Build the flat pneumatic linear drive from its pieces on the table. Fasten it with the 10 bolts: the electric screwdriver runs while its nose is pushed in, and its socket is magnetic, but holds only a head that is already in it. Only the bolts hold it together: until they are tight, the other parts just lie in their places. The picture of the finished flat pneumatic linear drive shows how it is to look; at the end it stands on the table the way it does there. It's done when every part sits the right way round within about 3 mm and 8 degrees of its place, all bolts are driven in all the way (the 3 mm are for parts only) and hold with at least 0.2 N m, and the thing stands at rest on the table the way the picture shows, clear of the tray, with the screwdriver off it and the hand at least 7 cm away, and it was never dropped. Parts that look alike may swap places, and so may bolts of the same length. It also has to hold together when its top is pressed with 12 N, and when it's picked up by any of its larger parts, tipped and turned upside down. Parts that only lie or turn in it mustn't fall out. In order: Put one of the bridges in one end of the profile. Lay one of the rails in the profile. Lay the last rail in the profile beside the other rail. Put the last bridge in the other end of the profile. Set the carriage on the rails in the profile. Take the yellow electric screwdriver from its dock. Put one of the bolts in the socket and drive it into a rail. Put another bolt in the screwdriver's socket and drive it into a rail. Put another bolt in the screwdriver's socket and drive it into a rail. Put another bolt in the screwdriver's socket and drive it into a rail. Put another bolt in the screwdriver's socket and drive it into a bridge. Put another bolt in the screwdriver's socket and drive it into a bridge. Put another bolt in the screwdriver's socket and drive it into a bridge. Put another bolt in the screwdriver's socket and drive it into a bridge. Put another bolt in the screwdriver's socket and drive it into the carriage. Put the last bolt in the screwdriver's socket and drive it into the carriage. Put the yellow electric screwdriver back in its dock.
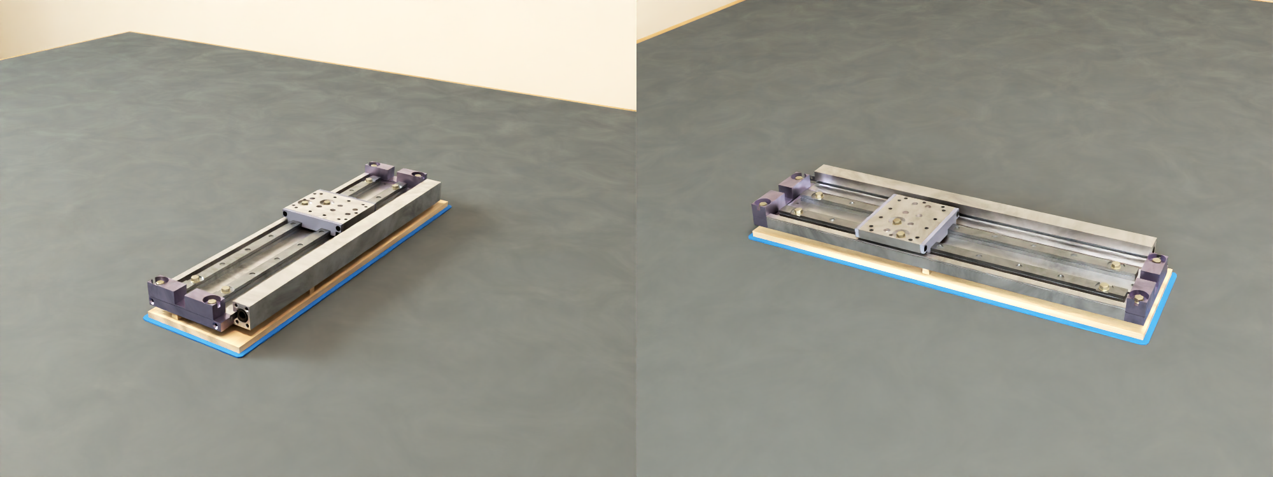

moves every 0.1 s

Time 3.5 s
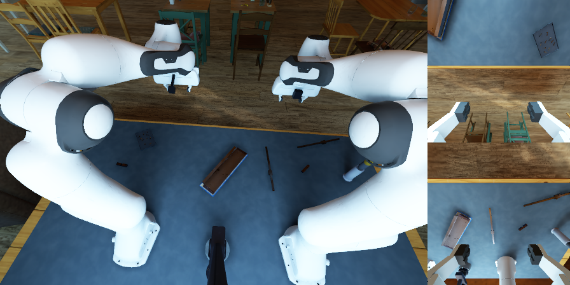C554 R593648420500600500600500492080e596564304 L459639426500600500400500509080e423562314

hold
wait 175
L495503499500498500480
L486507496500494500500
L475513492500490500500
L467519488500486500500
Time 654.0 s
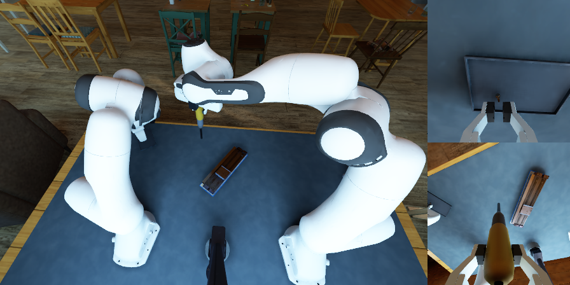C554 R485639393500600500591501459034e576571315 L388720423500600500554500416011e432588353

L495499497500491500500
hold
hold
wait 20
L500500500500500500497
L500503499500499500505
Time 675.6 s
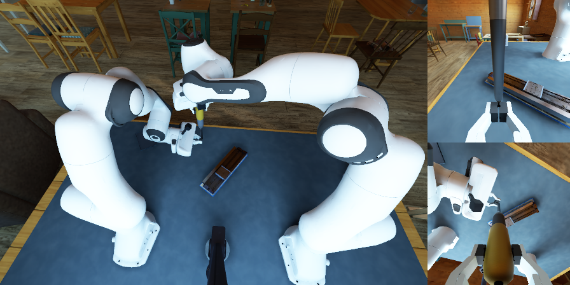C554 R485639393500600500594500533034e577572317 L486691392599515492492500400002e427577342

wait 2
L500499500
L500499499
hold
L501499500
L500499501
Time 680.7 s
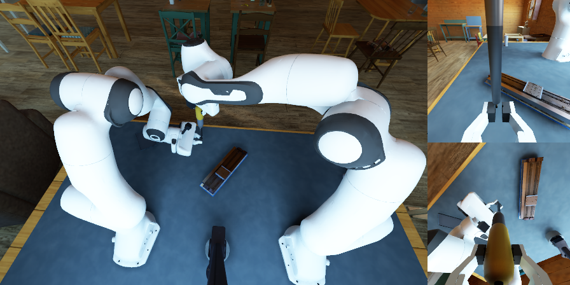C554 R485639393500600501572501431034e575571314 L486691392599515492492500400009e427576342

L500504500
L500509500
L500511499
L500511499
L500508500
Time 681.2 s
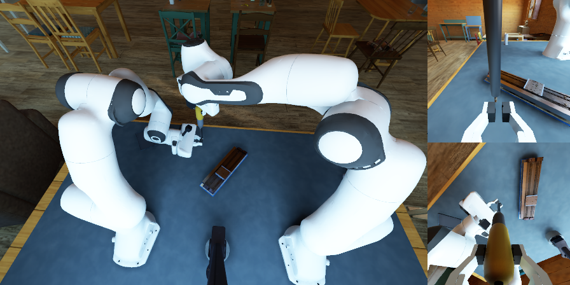C554 R485639393500600501572501431034e575571314 L486695392599515492492500400009e428579345

hold
hold
hold
hold
hold
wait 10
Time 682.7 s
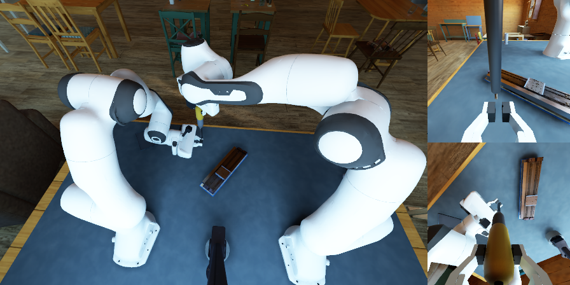C554 R485639393500600501572501431034e575571314 L486696392599515492492500400009e428579345

R507498498
R516498496
R522500490
R524506480
R525511471
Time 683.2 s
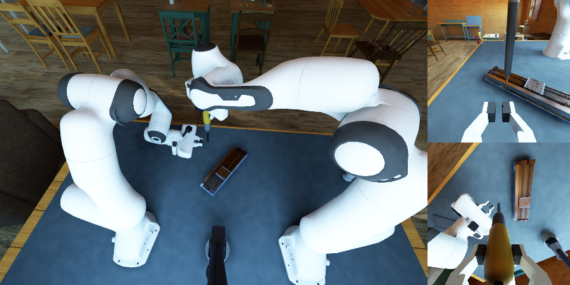C554 R495641387500600501572501431034e579566305 L486696392599515492492500400009e428579345

R527515465
R528517464
R527517464
R527517465
R527517466
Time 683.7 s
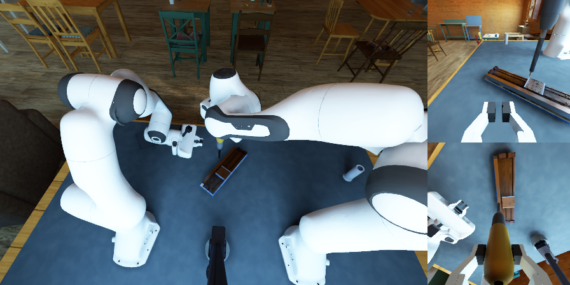C554 R510651368499600501572501431034e584560283 L486696392599515492492500400009e428579345

R525517470e503499464
R520516474
R514517481
R509518488
R506517494
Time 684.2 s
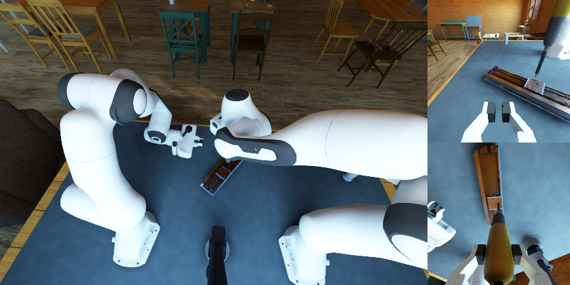C554 R518661357500600501572501430034e585560271 L486696392599515492492500400009e428579345

R503514497
R501508499
R500503499
hold
hold
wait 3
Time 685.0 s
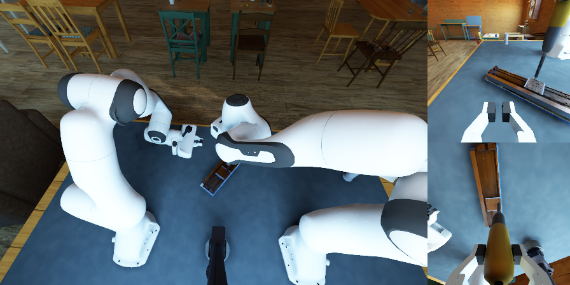C554 R519664357500600501572501431034e585560272 L486696392599515492492500400009e428579345

hold
hold
hold
hold
hold
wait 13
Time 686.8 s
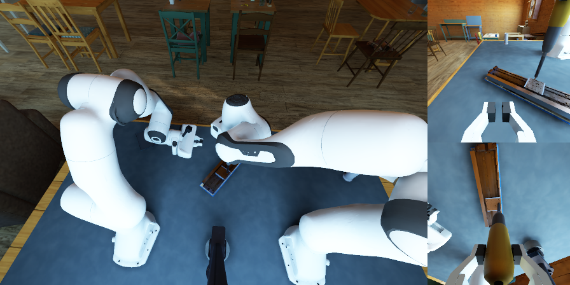C554 R519664357500600501572501431034e585560272 L486696392599515492492500400009e428579345

hold
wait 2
R500501499
R500502498
R500503499
R500502500
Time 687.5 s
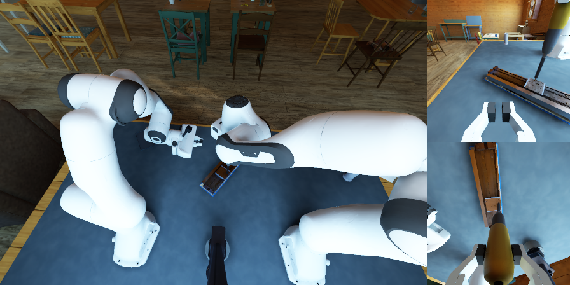C554 R519665356500600501572501431034e585560272 L486696392599515492492500400009e428579345

R500501500
R500501500
R500501500
R500501500
hold
